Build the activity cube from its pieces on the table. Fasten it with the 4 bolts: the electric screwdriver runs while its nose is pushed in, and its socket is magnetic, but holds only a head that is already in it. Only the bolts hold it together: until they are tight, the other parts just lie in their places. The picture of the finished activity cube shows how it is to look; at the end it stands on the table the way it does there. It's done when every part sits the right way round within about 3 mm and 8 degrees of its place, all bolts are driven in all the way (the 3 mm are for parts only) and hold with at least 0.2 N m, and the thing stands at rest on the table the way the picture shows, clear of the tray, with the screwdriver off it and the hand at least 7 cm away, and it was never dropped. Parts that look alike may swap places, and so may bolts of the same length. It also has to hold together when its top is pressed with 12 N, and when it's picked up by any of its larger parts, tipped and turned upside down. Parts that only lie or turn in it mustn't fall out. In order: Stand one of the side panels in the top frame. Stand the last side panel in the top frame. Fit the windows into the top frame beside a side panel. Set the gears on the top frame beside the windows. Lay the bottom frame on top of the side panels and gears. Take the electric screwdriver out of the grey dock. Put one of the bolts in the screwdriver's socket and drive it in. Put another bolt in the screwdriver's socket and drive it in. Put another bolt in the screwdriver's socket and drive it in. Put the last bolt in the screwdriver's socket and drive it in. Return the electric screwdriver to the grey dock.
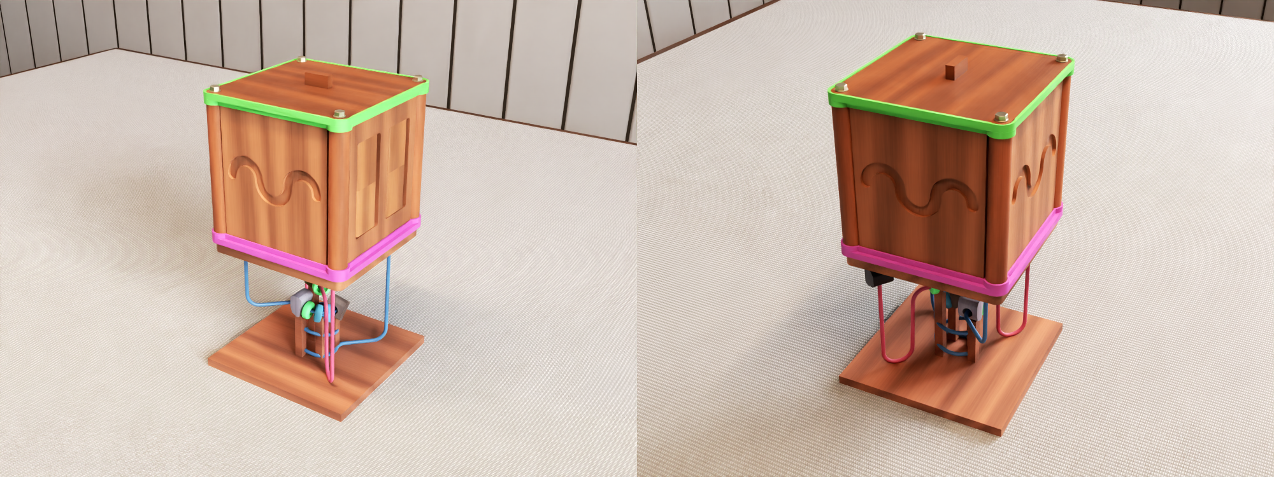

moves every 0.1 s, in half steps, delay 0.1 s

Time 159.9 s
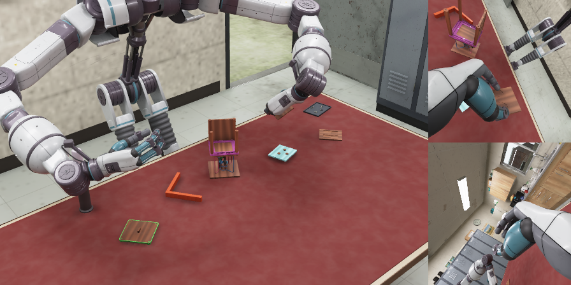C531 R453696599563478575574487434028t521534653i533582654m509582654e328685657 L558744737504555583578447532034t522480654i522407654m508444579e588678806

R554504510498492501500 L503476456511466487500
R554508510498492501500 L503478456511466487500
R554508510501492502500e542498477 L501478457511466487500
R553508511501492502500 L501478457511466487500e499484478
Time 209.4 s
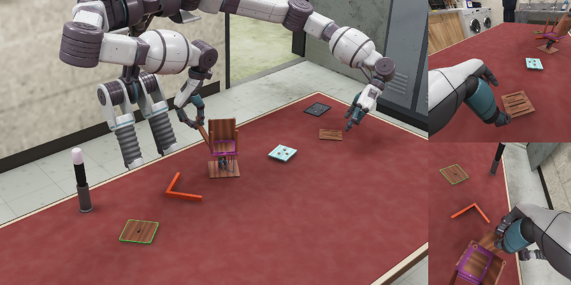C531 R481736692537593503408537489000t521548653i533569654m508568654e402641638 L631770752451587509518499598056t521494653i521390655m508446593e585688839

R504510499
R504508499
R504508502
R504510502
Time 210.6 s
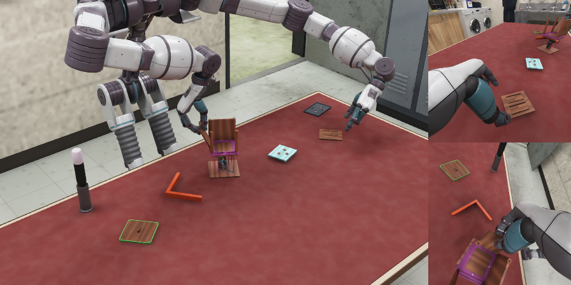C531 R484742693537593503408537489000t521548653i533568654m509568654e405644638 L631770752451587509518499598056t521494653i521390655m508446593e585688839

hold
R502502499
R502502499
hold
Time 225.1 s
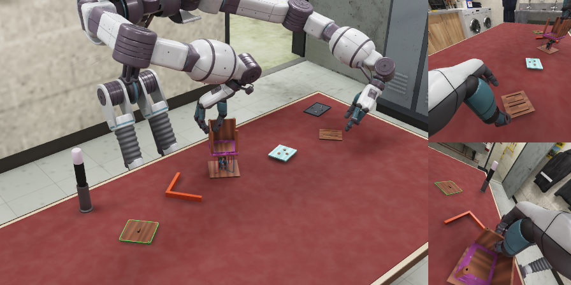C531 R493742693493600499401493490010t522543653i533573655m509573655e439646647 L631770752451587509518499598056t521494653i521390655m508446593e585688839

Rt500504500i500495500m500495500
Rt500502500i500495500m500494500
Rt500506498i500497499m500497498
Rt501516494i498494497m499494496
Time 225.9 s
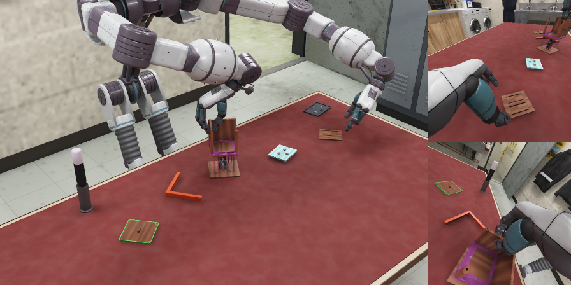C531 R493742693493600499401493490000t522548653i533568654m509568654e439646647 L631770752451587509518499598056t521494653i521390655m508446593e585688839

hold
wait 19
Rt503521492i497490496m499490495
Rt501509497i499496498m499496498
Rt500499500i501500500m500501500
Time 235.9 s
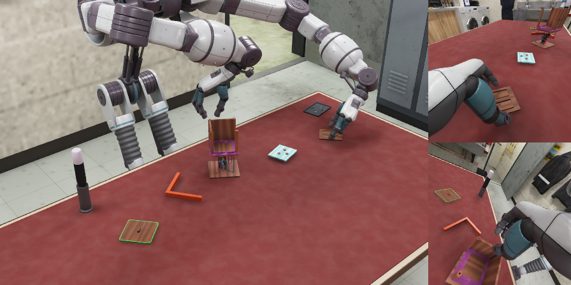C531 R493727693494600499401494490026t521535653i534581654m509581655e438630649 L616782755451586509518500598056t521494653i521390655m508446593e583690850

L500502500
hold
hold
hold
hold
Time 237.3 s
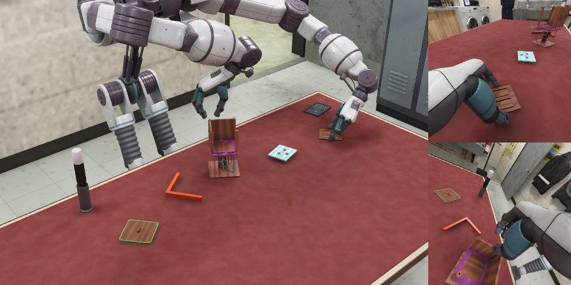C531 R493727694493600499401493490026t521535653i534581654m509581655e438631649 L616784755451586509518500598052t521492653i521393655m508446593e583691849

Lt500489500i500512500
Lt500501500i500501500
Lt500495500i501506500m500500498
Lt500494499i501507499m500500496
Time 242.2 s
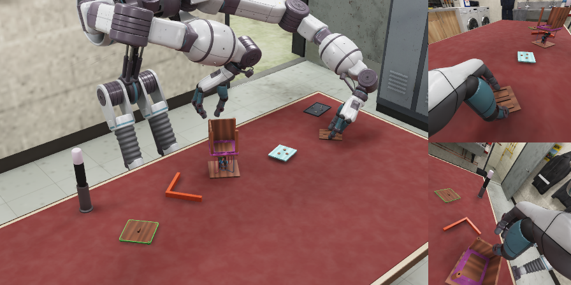C531 R493727694494600499401493490026t521535653i534581654m509581655e438631649 L616784755451586509518500598033t522479653i522406655m508444579e583691849

R508482494504498495500 L501498502
R512480489507496490500 L500496503
R517482483511492485500 L498492501
R521484478513490481500 L500490500
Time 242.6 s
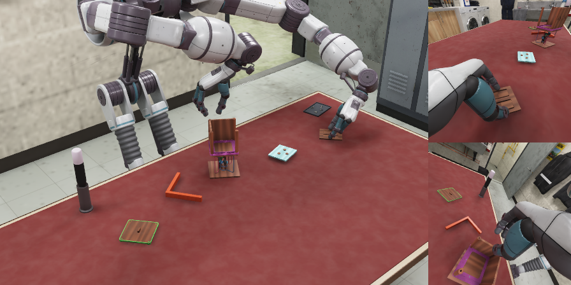C531 R495724692497600502401497489027t521534653i534582654m509582655e435629648 L616783755451586509518500598033t522479653i521406655m508444579e583691849

R525488477516490478500 L502486499
R528492477516490478500 L500480500
R530496476515490477500 L499464498
R530496473515490477500 L495446494
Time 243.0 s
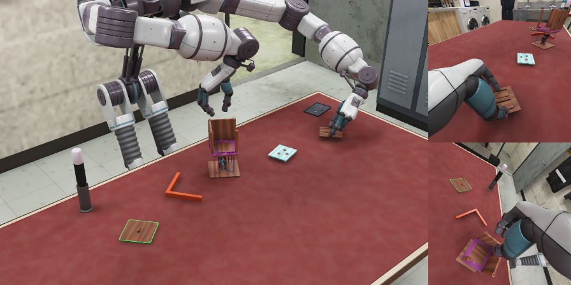C531 R500721688511599513402513482027t521534653i534582654m509582655e426631645 L616780755451586509518499598033t522479653i521406655m508444579e583690851

R530498473515490477500 L486428481501492504500
R529502475515490477500e462516485 L471420467501482509500e499464530
R530504476515490477500 L458422452502474513500
R532504477515490477500 L452426443502470516500
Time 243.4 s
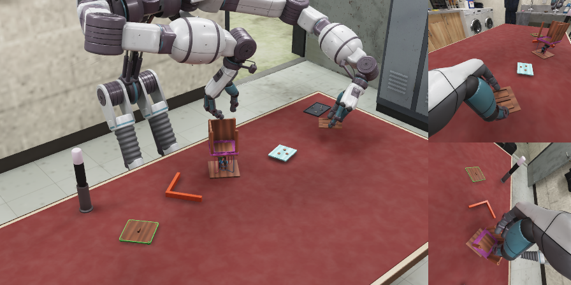C531 R507721683525593525408531478027t521534653i534582654m509582655e418634641 L613766751448585507512499599033t522479653i521406655m508444579e583684856

R534506475515490477500 L446438438502470516500
R537506476515490477500 L445446434502470516500
R535508477515490477500 L441452429502468516500e499480513
R535510477515490477500 L441454429502468516500
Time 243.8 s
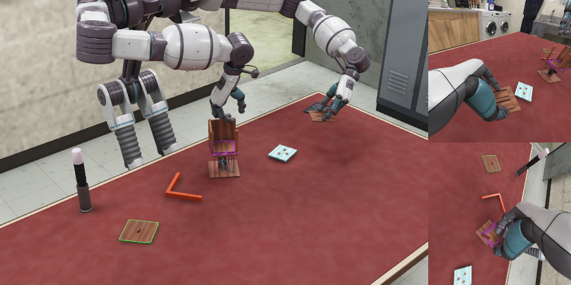C531 R515721679537585538416548475027t521534653i534582654m509582655e412640639 L601752738439579497491497600033t522479653i521406655m508444579e582679860

R536510479515490477500 L437456430501468514500
R538510480517490476500 L436462428501468514500
R538512480518490477500 L435466426502468516500
R538512480516490478500e489534495 L435468423502466516500e508486484
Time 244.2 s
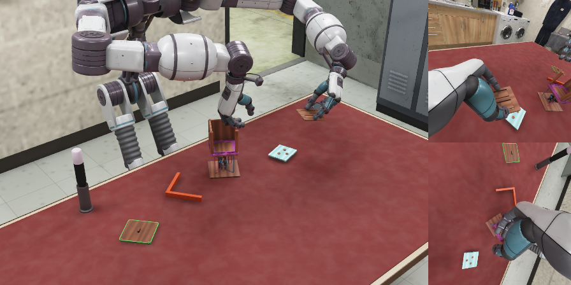C531 R523723675547573550427564475027t521534653i534582654m509582655e408648637 L588743723433572484469492595033t522479653i521406655m508444579e583676861

R539516482515490477500 L432472423502466516500
R541514485515492477500 L434474425502466516500
R539516489514492478500 L438480431502468513500
R537516493513492481500 L443484438502472513500
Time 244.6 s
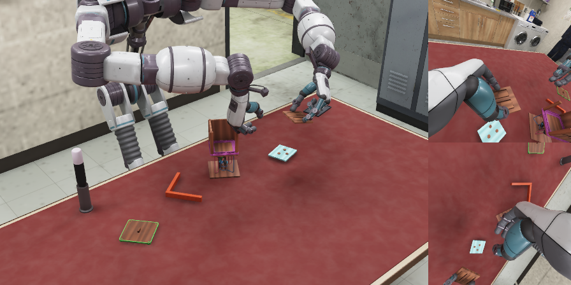C531 R533725671554556563442579479027t521534653i534582654m509582655e407659637 L572736704431564467446484583033t522479653i521406655m508444579e585673855

R534518500513494483500 L449490443502474513500
R536518506509496486500 L458496452503476510500e510492463
R533516511506496491500 L466500463500482507500
R521512512 L478506476501490504500
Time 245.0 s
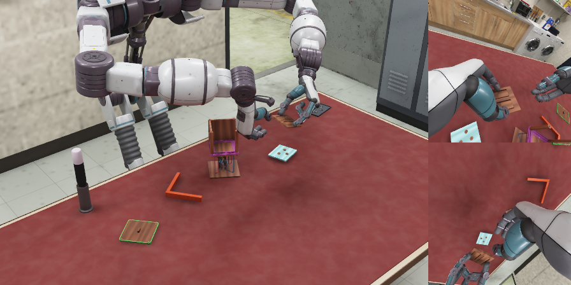C531 R539728671556546569451586483027t521534653i534582654m509582655e409664638 L563734694432560457435478573033t522479653i521406655m508444579e587672849

R510508510 L487512489
R504502505
R501500502
L500500500
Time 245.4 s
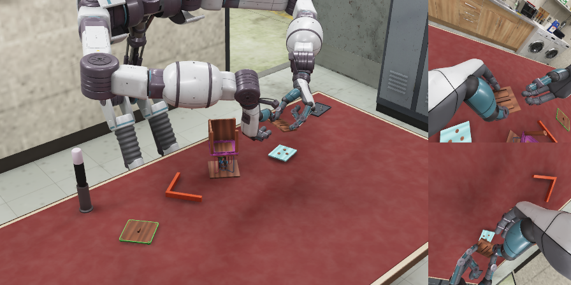C531 R543729673556544570453587483027t521534653i534582654m509582655e412666638 L560735690433558454432476570033t522479653i521406655m508444579e587673846

hold
hold
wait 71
R501502502502500499500
R504504505
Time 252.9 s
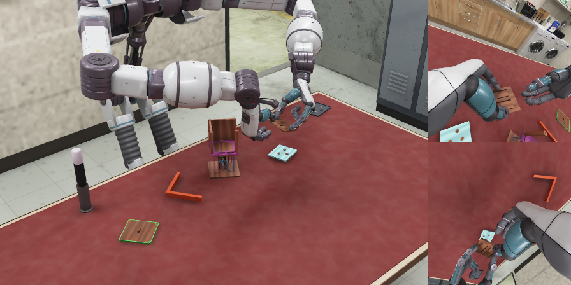C531 R543729673556544570453587483027t521534653i534582654m509582655e412666638 L560735690433558454432476570033t522479653i521406655m508444579e587673846

R508508511502502496500
R514512517504502495500
R518520524505502494500
R522524531505502494500
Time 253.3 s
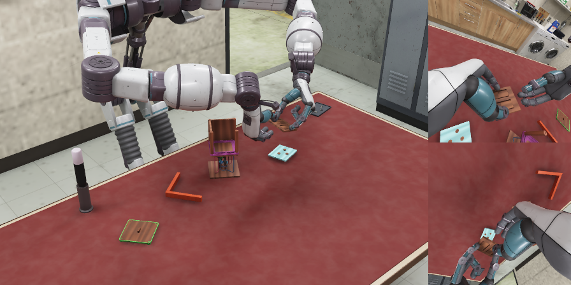C531 R545731676558541571455588485027t521534653i534582654m509582655e412668639 L560735690433559454432476570033t522479653i521406655m508444579e587673846

R524524530
R520516525
R514510519e518498504
R509508513
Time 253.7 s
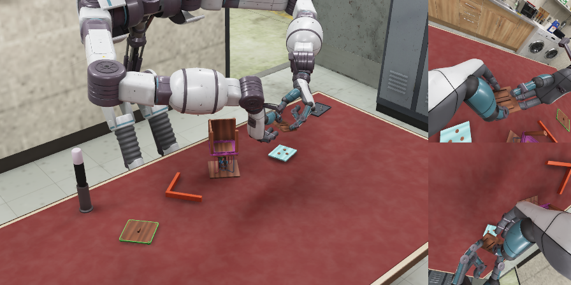C531 R550736681559538571457589487027t521534653i534582654m509582655e416672640 L560735690433558454432476570033t522479653i521406655m508444579e587673846

hold
R501504502
R500500500
hold
hold
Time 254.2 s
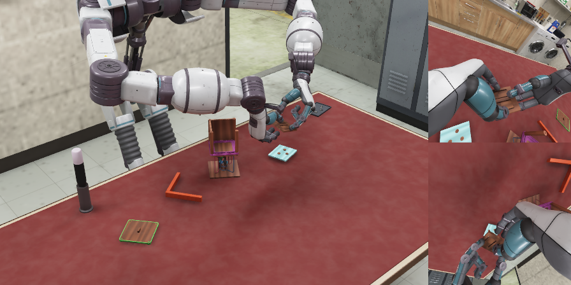C531 R551736683559538571457589487027t521534653i534582654m509582655e418672640 L560735690433558454432476570033t522479653i521406655m508444579e587673846

Rt500501500m500499500
Rt500504500i500496500m500495500
Rt500505500
Ri500496500m500495500
Rt500504500i500496500m500494500
Rt500503500i500496500
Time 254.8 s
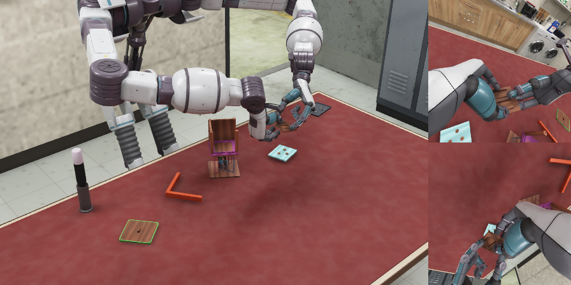C531 R551736683559538571457589487018t522539653i534578654m509577655e418672640 L560735690433558454432476570033t522479653i521406655m508444579e587673846

Rt500504500i500496500m500494500
Rt500504500i500495500m500494500
Rt500504500i500496500m500494500
Rt500504500i500495500m500494500
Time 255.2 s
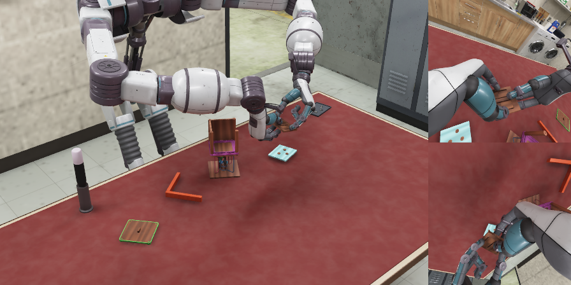C531 R551736683559538571457589487006t522544653i534572655m510568655e418672640 L560735690433558454432476570033t522479653i521406655m508444579e587673846

Rt500499500i500495500m500499499
Ri500495500
Rt500503499i499498500m499497499
Rt501514496i498496498m499492497
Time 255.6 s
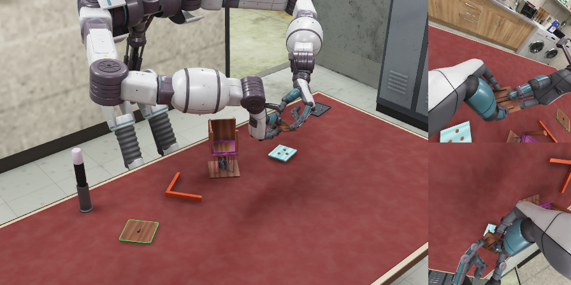C531 R551736683559538571457589487005t522542653i534567655m510567654e418672640 L560735690433558454432476570033t522479653i521406655m508444579e587673846

Rt502523492i498493496m498488495
Rt503527490i498490495m498487493
hold
Rt503524491m499486493
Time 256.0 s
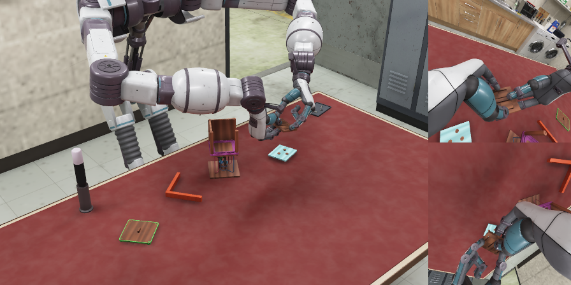C531 R551736683559538571457589487000t521546653i533566654m508566655e418672640 L560735690433558454432476570033t522479653i521406655m508444579e587673846

hold
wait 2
L500500500499498498500
hold
hold
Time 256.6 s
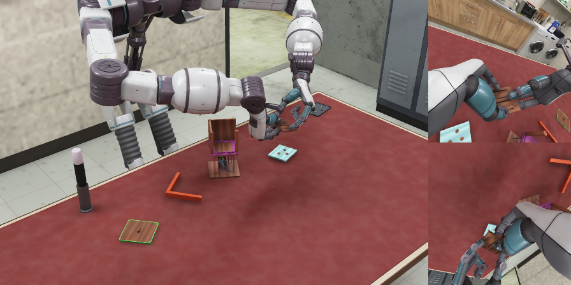C531 R551736683559538571457589487000t521546653i534566654m508566655e418672640 L560735690433559454432477569033t522479653i521407655m508444579e587673846

hold
Rt502524491
hold
hold
hold
hold
hold
hold
hold
Rm499485492
hold
hold
hold
hold
hold
hold
Ri498491497
hold
hold
Ri498491496
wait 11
Rm499484491
hold
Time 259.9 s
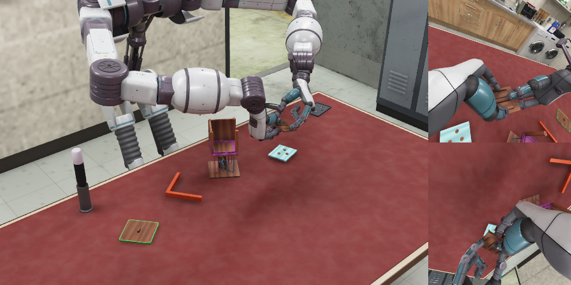C531 R551736683559538571457589487000t521546653i534566654m509566655e418672640 L560735690433559454432477569033t522479653i521407655m508444579e587673846

Rt501524491i498492497
Rm495485492
hold
hold
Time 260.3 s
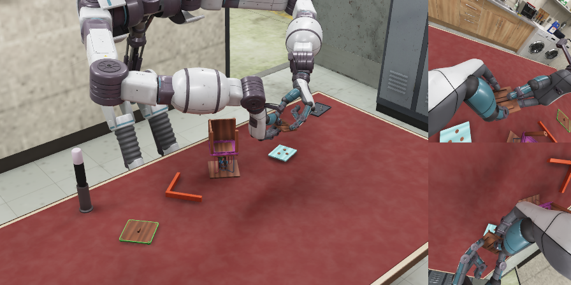C531 R551736683559538571457589487000t522546653i533566654m512566654e418672640 L560735690433559454432477569033t522479653i521407655m508444579e587673846

Rm498484491
hold
Rt503523491
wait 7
Rm500483491 L502500499500500500500
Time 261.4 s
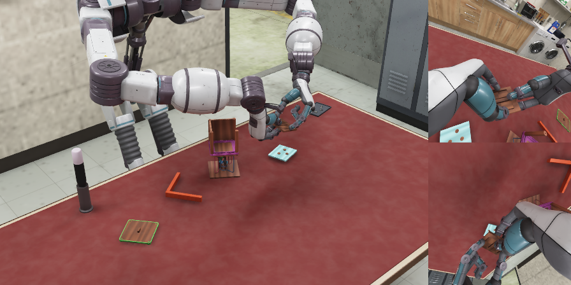C531 R551736683559538571457589487000t520546653i533566654m507566654e418672640 L560735690433559454432477569034t522480653i522407655m508444579e587673846

Lt500491499i501507499m500500501
Lt500501500i500497500m500501506
Lt500510500i500487500m500502510
Lt500513500i500484500m500500508
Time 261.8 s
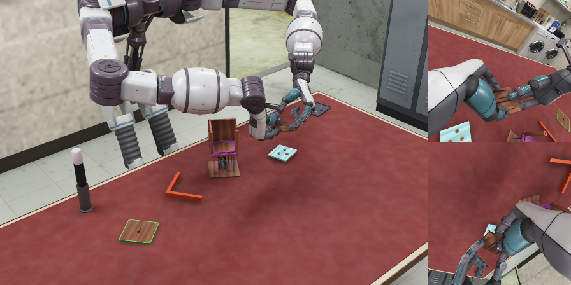C531 R551736683559538571457589487000t521546653i533567654m507565654e418672640 L560735690433558454432476569034t522480653i522406655m508445582e587673846

Lt499514500m500499508
Rt502524491 Lt499510499i500495500m500500505
Rm500485491 Lt500504499
Lt500499500
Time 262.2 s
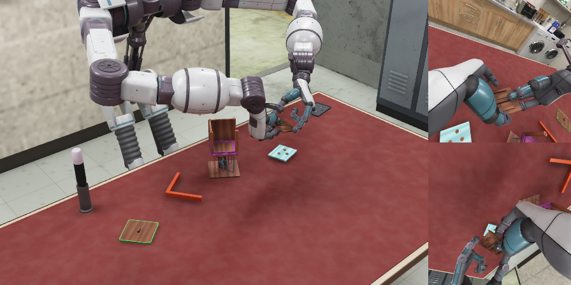C531 R551736683559538571457589487000t521545653i533567654m507564654e418672640 L560735690433559454432477569056t521495653i522391655m508445592e587673846

Lt500497500
Rt501524491i498490496
L506496505
Rm503485491 L515486511
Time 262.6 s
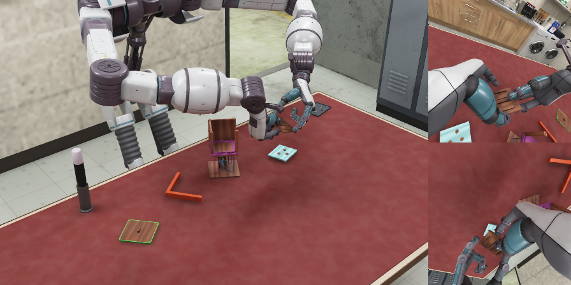C531 R551736683559538571457589487000t521545653i533567654m504563653e418672640 L560735690433559454432477569054t521493653i522391655m508446593e587673846

L535470524
Rt500524491m502486492 L551454537
R502496496m497489494 L550454535e494474539
R503492490498498501500t498524491 L535468524
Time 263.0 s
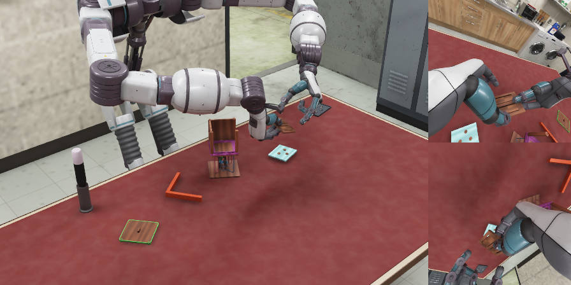C531 R551736682559538571457589487000t523545653i533567654m511563653e418672640 L568728696434559454431477569053t521492653i522392655m508446593e586670852

R504488475494494502500 L518486512
R508484457488488501500m498488493
R510484441483480500500m498487493
R507484431478474501500
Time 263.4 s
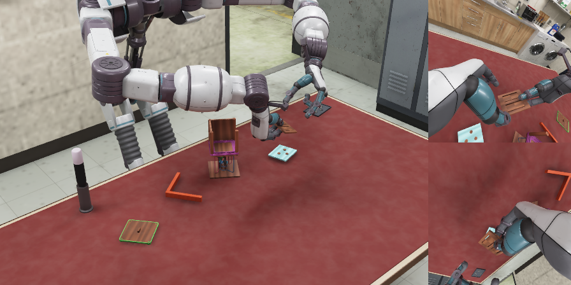C531 R551734676554543572457588480000t522545653i533567654m510564653e419670640 L571725698433559454432477569053t521492653i522392655m508446593e586668855

R502482427474472501500
R495482432472472503500t499524491e522456506
R485486442472472503500
R478486449472472503500
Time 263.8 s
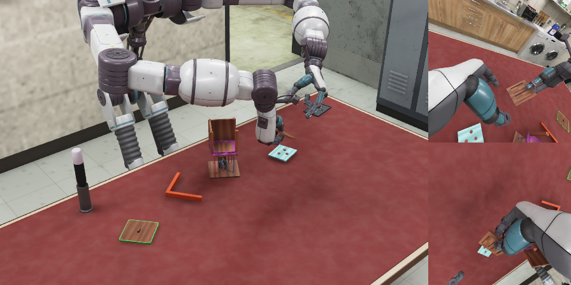C531 R550730660537558572464581453000t521545653i533567654m507564653e425661641 L572725698433558454432477569053t521492653i522392655m508446593e586667855

R468494459472472503500
R464490467474472501500
R456490477474472501500t499524491
R449492487474472501500
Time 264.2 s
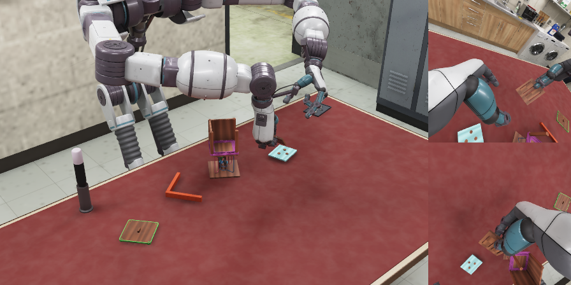C531 R543729653523570567473571435000t521545653i533567654m507564653e424656641 L571725698433558454432477569053t521492653i522392655m508446593e586668855

R442494498472472503500
R435500505472472503500
R427504518474472501500e447468489
R421506530475472503500
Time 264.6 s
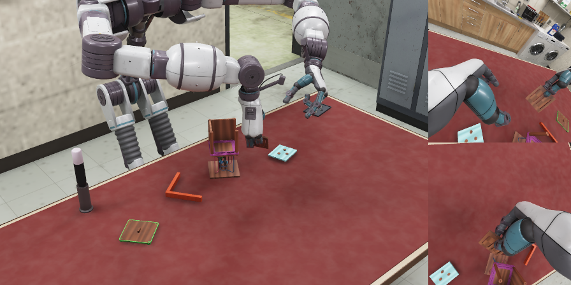C531 R529729652509583555488556418000t521545653i533567654m507564653e415650639 L571725698433558454432477569053t521492653i522392655m508446593e586668855

R417512545475472503500
R416516555477474502500t498524491
R428526557482480503500e463490497
R447528553490488503500
